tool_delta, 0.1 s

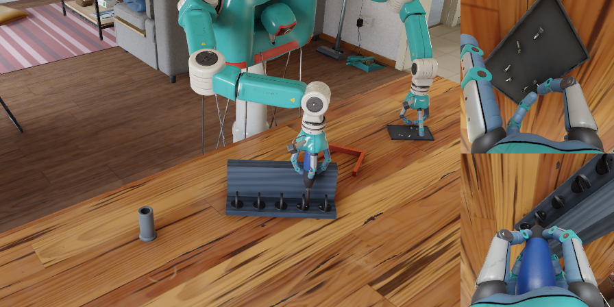R 214 794 1158, 1 100 0, -3 0 100, 28, tips 0 -20 123, 20 0 122, 0 21 123, -22 0 122. L 654 922 1635, 0 100 0, -100 0 -2, 5, tips 0 9 111, 97 0 108, 0 -9 111, -96 0 109. Base. Camera 1702, 0 54 84, 100 0 0

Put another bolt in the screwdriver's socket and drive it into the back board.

R501501505500501500485t501532478i459502465m502458465r540502469 L500500500500500500499t500500500i500500500m500500500r499500500 B500500500
